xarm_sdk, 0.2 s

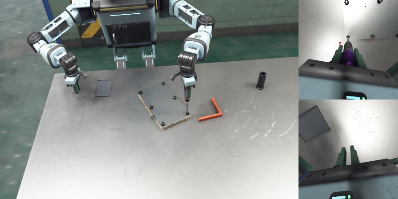R 476 -295 121, 0 0 -100, 98 -19 0, 14. L 629 303 194, 1 0 -100, -99 -16 -1, 34. Base. Camera 1749 168 1287, -70 -4 -71, 2 100 -8
right.set_servo_cartesian([475.6, -294.8, 120.9, 179.8, 0.0, 79.2])
right.set_gripper_position(107)
left.set_servo_cartesian([628.9, 303.4, 193.9, -179.5, 0.0, -80.5])
left.set_gripper_position(264)
base.move(0.0, 0.0, 0.0)

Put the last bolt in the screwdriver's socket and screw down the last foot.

right.set_servo_cartesian([475.5, -294.8, 120.8, 179.8, 0.0, 79.2])
left.set_servo_cartesian([632.1, 301.6, 194.9, -179.8, -0.2, -80.5])
left.set_gripper_position(2)
